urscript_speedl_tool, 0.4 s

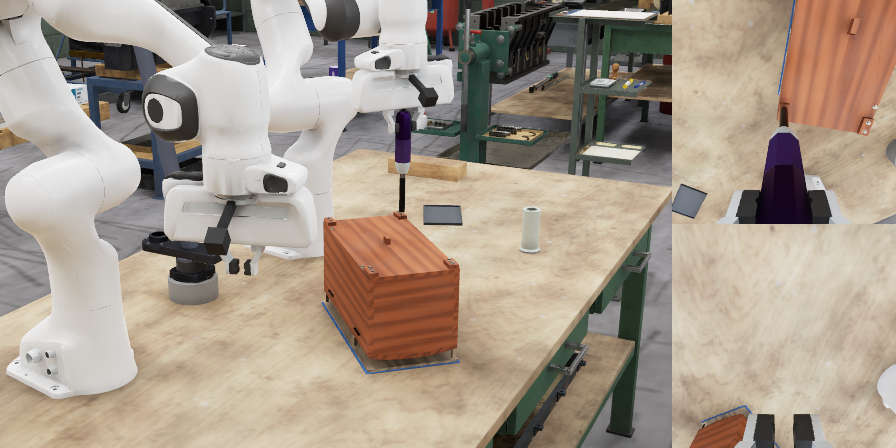R -129 457 1205, 0 100 0, -98 0 20, 11. L 124 399 1785, 2 100 -2, -91 1 -42, 28. Camera 757, 0 32 95, 100 1 0

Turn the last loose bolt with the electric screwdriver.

speedl(in_tool([0.000, 0.000, 0.000, 0.00, 0.00, 0.00]), a=5) # right
rq_move(219) # right
speedl(in_tool([0.000, 0.000, 0.000, 0.00, 0.00, 0.00]), a=5) # left
rq_move(199) # left
